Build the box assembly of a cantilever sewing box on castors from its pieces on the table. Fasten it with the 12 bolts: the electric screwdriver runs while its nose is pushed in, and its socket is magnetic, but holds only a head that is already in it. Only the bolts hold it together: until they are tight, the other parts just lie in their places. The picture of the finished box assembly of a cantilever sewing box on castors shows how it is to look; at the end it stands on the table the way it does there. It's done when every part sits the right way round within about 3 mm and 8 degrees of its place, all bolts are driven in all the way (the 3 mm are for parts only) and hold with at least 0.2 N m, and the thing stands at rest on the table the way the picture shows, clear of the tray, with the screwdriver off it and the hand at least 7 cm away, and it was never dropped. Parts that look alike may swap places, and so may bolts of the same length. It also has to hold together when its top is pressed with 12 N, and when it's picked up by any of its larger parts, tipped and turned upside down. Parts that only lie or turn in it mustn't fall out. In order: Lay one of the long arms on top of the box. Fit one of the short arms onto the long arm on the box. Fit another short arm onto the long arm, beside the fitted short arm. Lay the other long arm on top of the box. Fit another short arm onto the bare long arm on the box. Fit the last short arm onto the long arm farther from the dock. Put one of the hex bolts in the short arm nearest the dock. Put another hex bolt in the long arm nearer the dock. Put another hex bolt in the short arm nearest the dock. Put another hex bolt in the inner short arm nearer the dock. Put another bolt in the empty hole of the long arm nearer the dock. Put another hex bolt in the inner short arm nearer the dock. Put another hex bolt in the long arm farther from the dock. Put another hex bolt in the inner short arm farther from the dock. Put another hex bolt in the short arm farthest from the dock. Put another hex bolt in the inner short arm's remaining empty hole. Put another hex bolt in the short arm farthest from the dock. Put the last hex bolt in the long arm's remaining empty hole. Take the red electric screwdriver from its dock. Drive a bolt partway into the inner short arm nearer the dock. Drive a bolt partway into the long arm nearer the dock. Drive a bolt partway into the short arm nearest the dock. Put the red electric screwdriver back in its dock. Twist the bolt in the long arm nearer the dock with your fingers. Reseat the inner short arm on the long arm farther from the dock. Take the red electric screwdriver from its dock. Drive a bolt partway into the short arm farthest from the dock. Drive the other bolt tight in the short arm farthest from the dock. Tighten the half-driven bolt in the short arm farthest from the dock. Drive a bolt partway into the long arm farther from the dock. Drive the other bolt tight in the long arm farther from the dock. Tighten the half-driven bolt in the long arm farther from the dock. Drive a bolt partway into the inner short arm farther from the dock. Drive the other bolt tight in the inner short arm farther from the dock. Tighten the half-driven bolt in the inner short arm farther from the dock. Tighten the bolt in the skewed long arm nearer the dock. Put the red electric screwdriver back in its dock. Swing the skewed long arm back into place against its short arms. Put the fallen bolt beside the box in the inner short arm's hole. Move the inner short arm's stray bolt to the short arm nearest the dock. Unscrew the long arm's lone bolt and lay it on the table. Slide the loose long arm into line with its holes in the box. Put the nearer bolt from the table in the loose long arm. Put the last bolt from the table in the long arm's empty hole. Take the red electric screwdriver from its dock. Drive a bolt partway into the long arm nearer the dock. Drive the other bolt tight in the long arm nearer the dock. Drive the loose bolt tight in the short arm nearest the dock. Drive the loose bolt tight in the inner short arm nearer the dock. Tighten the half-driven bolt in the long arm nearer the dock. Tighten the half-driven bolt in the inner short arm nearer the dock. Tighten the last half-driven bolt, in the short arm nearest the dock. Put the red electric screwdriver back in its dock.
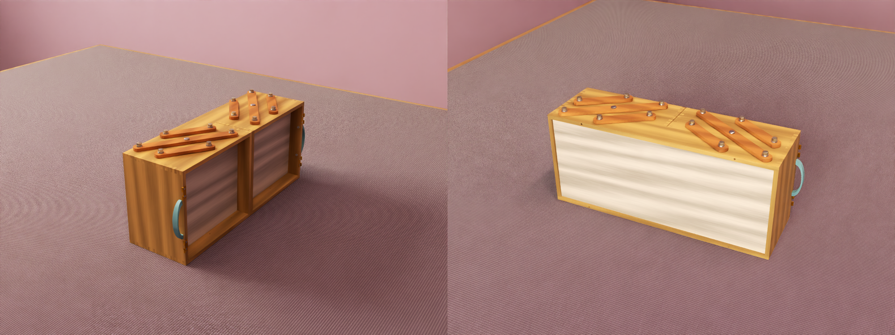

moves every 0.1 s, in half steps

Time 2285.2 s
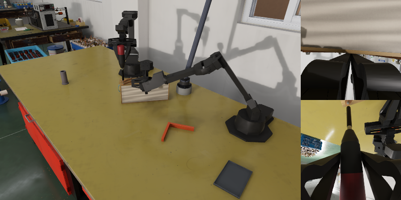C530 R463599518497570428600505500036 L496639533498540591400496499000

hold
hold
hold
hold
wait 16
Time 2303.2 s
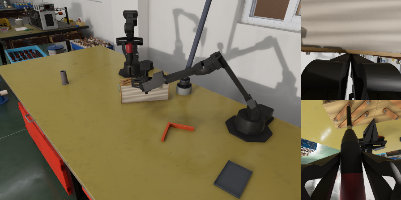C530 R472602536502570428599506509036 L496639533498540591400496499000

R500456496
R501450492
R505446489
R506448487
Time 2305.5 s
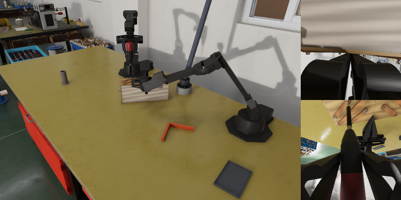C530 R472599536502569428599506508036 L496639533498540591400496499000

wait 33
R502470495
R500472500
R498476505491500500500
R498478505
R498478505
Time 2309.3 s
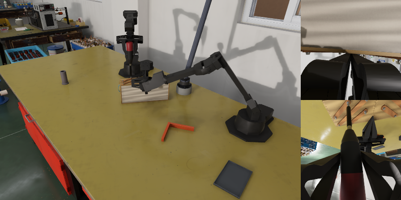C530 R472600536502570428599506509036 L496639533498540591400496499000

R497478501
R498478499
R498480499
R498480499
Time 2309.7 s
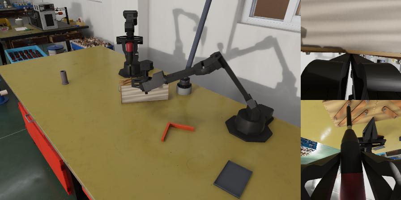C530 R472601536502569428599506509036 L496639533498540591400496499000

R498480499
R498478499
R498478499
R498478499
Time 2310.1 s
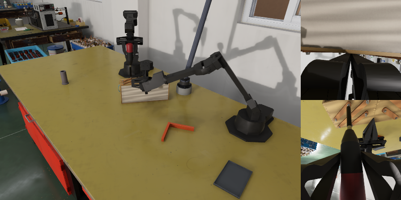C530 R472602536502569428599506509036 L496639533498540591400496499000

R498478499
hold
hold
hold
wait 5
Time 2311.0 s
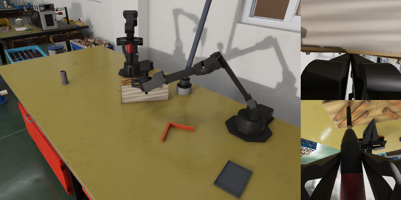C530 R472602536502569428599506509036 L496639533498540591400496499000

hold
R499478497
R500482496494500499500
R500484496496500500500
R496482500
hold
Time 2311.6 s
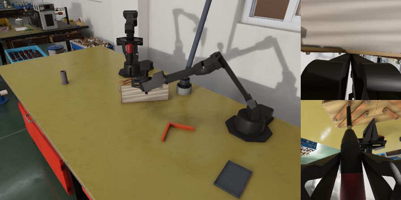C530 R472602536502569428599506509036 L496639533498540591400496499000

R495484496
R494484495496502500500
R494486493
hold
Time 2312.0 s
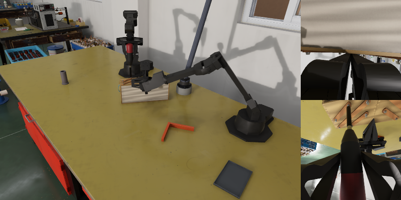C530 R472602536502569428599506509036 L496639533498540591400496499000

R494486493
R498486495
R502486495496500498500
R506486496
R506486496496498498500
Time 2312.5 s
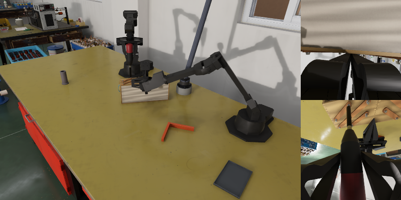C530 R472602536502569428599506509036 L496639533498540591400496499000

hold
hold
R502486496
R498486495496500500500
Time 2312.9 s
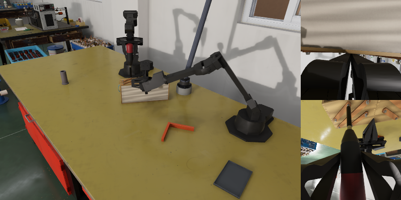C530 R472602536503569428599506509036 L496639533498540591400496499000

R495486496496502500500
hold
hold
hold
hold
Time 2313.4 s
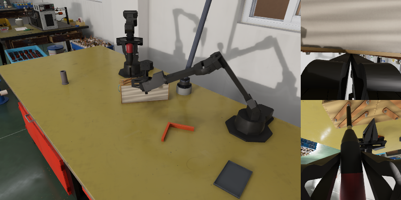C530 R472602536502569428599506509036 L496639533498540591400496499000

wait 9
R498484495
R499476493494500499500
R502466490492500499500
R502458490
R503452488
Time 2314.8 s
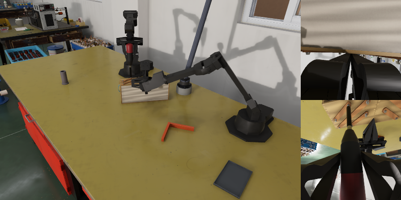C530 R472602536502569428599506509036 L496639533498540591400496499000

R501448487490500498500
R501452487
hold
R500464491
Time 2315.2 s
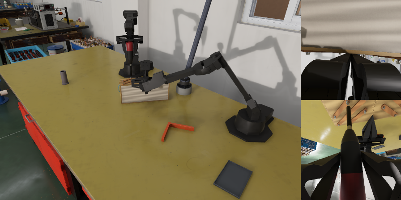C530 R472600536503569428599505509036 L496639533498540591400496499000

hold
hold
hold
hold
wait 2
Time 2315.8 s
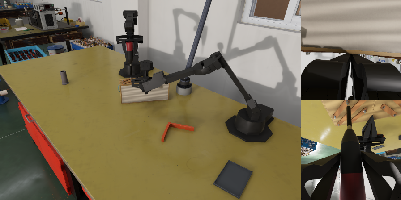C530 R472599536503569428599505509036 L496639533498540591400496499000

hold
hold
hold
hold
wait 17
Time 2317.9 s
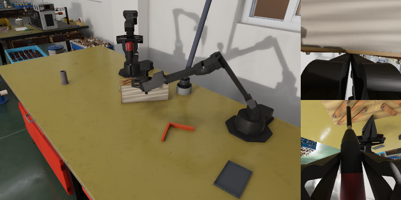C530 R472599536503569428599505509036 L496639533498540591400496499000

hold
hold
hold
hold
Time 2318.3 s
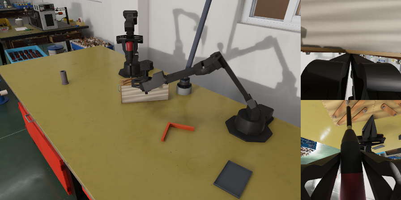C530 R472599536503569428599505509036 L496639533498540591400496499000

hold
hold
hold
hold
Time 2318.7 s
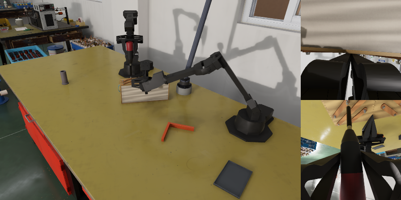C530 R472599536503569428599505509036 L496639533498540591400496499000

hold
hold
hold
hold
hold
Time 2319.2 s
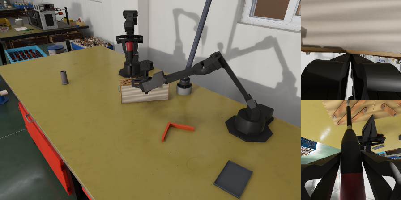C530 R472599535503569428599505509036 L496639533498540591400496499000

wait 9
R498470495
R497472503
R494476508
R493478510
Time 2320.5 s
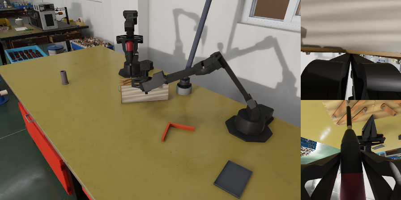C530 R473599536503569428599505509036 L496639533498540591400496499000

R492478508
R495478502
R496480500
R496480500
